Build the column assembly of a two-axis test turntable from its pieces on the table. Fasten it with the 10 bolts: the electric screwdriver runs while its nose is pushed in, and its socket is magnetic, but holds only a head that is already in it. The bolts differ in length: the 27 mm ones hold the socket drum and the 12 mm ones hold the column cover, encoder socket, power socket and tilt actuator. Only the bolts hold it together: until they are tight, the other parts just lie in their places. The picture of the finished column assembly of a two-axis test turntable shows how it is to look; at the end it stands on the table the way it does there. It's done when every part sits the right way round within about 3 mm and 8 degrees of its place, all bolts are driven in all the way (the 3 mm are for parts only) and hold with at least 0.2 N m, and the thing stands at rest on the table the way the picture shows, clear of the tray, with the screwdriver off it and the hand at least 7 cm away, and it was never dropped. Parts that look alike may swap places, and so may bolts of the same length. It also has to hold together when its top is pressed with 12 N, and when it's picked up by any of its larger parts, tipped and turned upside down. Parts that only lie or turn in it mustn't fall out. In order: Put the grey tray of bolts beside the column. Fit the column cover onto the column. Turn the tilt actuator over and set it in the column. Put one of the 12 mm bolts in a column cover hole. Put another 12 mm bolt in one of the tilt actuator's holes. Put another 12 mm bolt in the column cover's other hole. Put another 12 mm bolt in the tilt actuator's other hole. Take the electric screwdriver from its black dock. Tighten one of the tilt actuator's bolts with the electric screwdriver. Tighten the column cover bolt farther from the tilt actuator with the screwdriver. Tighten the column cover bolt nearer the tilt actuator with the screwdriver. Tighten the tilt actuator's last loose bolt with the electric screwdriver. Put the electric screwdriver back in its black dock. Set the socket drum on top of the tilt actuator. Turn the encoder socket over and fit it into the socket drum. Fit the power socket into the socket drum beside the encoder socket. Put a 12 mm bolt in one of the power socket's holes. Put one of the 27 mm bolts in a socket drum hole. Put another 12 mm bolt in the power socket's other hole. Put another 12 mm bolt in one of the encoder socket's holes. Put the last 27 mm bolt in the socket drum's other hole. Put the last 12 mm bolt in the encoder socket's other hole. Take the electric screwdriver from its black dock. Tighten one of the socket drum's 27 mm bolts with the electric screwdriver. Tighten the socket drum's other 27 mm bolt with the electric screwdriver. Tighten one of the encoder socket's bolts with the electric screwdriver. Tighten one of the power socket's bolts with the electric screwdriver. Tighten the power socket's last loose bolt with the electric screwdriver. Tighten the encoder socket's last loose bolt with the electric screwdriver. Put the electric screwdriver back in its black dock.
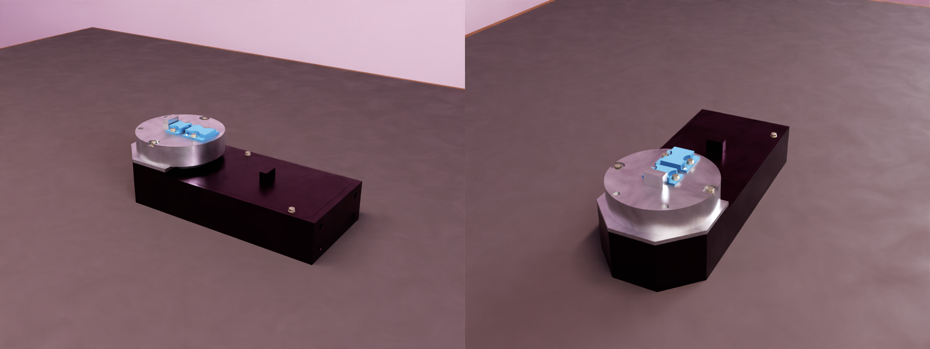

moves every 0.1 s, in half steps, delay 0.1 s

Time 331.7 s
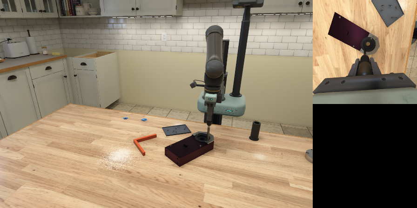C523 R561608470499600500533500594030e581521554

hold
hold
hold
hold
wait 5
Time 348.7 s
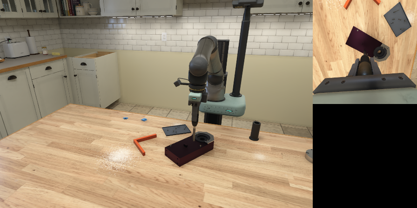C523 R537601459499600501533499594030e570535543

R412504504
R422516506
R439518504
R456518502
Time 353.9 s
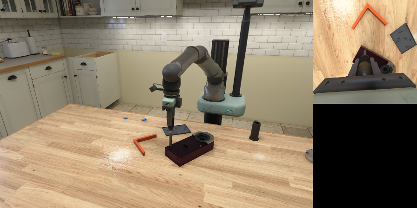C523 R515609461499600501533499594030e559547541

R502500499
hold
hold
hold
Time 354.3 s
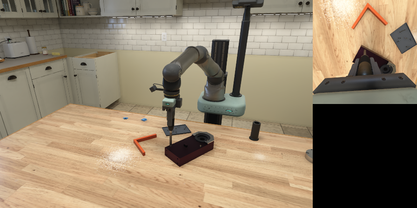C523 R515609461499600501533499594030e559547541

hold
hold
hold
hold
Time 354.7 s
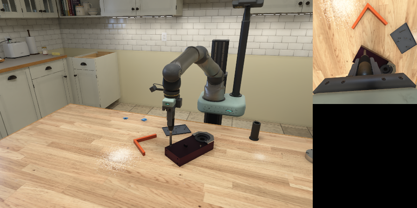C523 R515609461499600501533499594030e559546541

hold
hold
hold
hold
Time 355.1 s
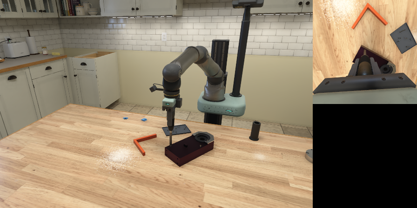C523 R515609461499600501533499594030e559546541

hold
hold
hold
hold
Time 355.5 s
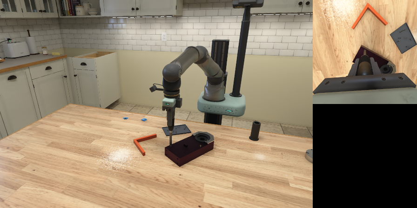C523 R515609461499600501533499594030e559546541

hold
hold
hold
hold
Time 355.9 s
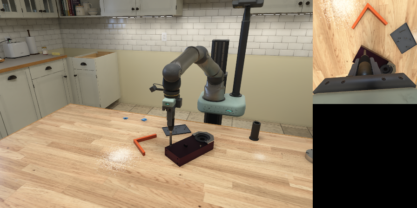C523 R515609461499600501533499594030e559546541

hold
hold
hold
hold
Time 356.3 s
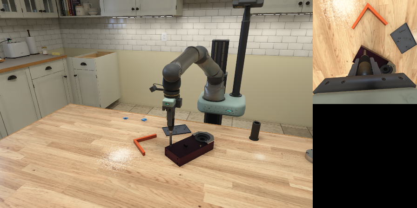C523 R515609461499600501533499594030e559546541

hold
R500502500
R500504500
R500506500
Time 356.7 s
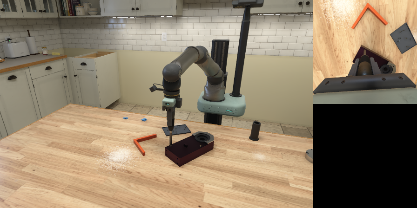C523 R515609461499600501533500594030e559546541

R500508500
hold
hold
R500508500
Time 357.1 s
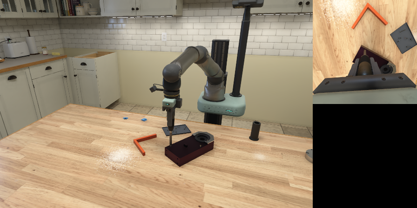C523 R515609461499600501533500594030e559546541

hold
R499510498
R500512500
R500512500
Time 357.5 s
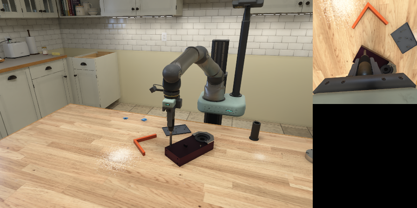C523 R515610461499600500533500594030e559547541

R500510500
hold
hold
hold
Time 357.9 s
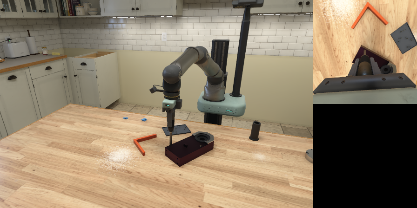C523 R515610461499600501533499594030e559547540

hold
R500510500
hold
hold
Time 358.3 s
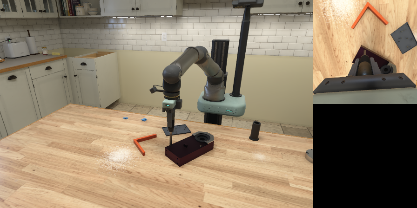C523 R515610461499600501533500594030e559547541

hold
hold
hold
hold
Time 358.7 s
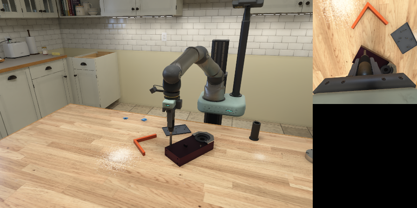C523 R515610461499600501533500594030e559547541

hold
hold
hold
R500510500
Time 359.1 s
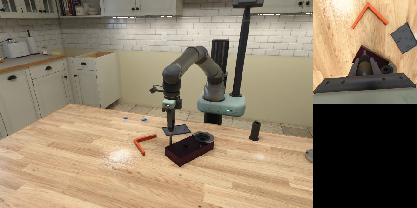C523 R515610461499600501533500594030e559547541

hold
hold
hold
hold
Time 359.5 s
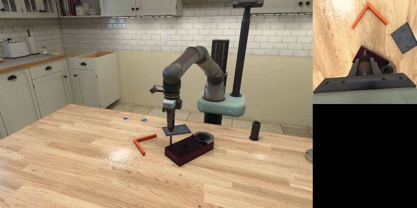C523 R515611461499600501533500594030e559547541

hold
R500510500
hold
hold
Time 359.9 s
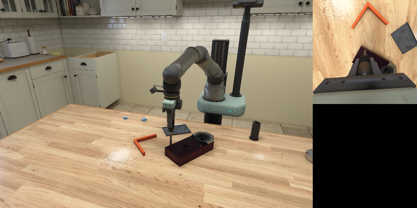C523 R515611461499600501533500594030e559547541

hold
hold
hold
hold
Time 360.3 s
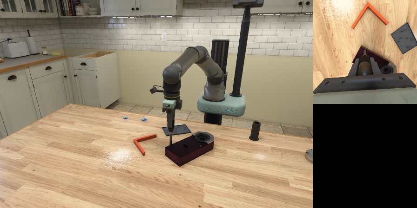C523 R515611461499600501533500594030e559547541

R500510500
hold
hold
hold
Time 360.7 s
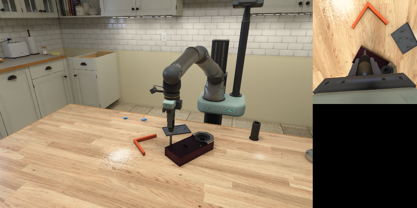C523 R515611461499600501533500594030e559547541

hold
R499510498
hold
hold
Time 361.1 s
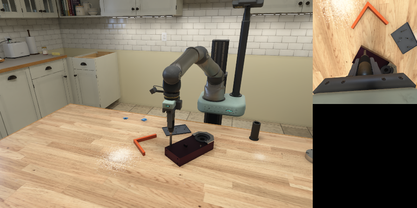C523 R515611461499600501533499594030e558547540

hold
hold
hold
hold
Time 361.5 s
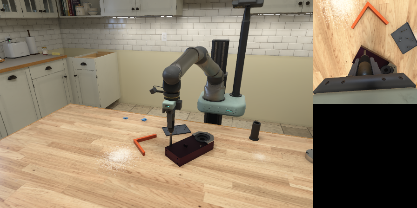C523 R515611461499600501533499594030e558547540

R500510500
hold
hold
hold
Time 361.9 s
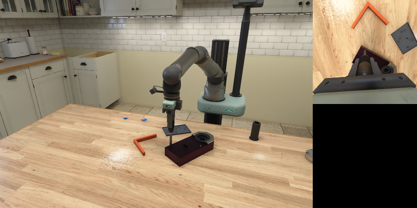C523 R515611461499600501532500595030e558547540

hold
hold
hold
hold
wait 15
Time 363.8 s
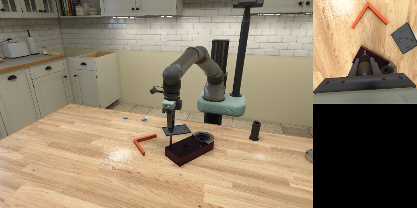C523 R515611461499600501533500594030e559547540

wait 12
R500506500
R500504500
R500498500
R500492500
R504486500
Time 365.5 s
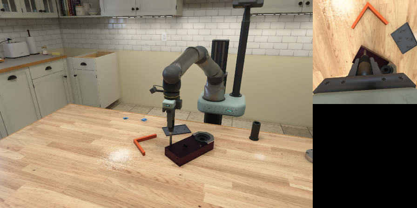C523 R515611461499600501533499594030e559547541

R512474501
R527462500
R542468499
R563472495
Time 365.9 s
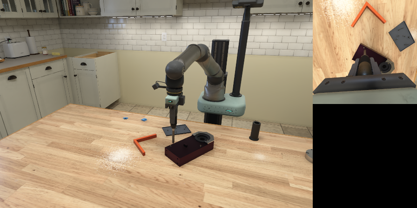C523 R523604461499600501533499594030e562542542

R579474496
R591486494
R592498496
R582512494
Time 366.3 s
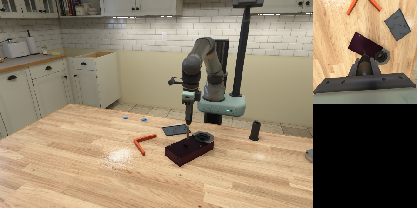C523 R542602459499600501533500594030e571533544

R567518495
R546518494
R528516497
R513512498
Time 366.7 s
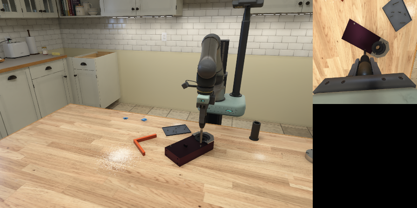C523 R551606459499600501533499594030e575531544

R504506500
hold
hold
hold
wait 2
